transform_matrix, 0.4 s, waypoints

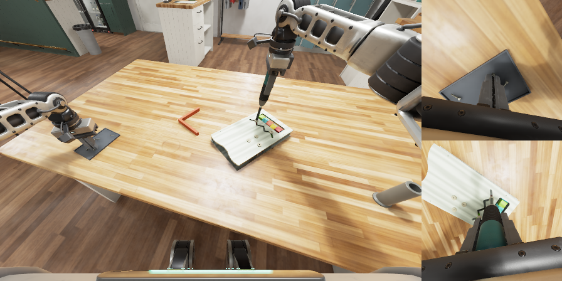R 600 -205 198, 0 0 -100, 99 -17 0, 34. L 473 475 15, 0 0 -100, -30 95 0, 2. Base. Head 0 50. Camera 116 0 477, 64 0 -77, 0 -100 0
right matrix: 0.172 0.985 0.004 0.600 0.985 -0.172 0.005 -0.205 0.005 0.003 -1.000 0.198; gripper: 0.034
left matrix: -0.953 -0.302 -0.004 0.473 -0.302 0.953 -0.004 0.475 0.005 -0.003 -1.000 0.015; gripper: 0.002
base: 0.000 0.000 0.000
head: 0.000 0.872

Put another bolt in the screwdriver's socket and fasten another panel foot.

right matrix: 0.172 0.985 -0.002 0.600 0.985 -0.172 0.005 -0.205 0.004 -0.003 -1.000 0.192; gripper: 0.000
left matrix: -0.950 -0.311 -0.012 0.476 -0.310 0.950 -0.013 0.468 0.015 -0.009 -1.000 0.063; gripper: 0.000
head: 0.001 0.870
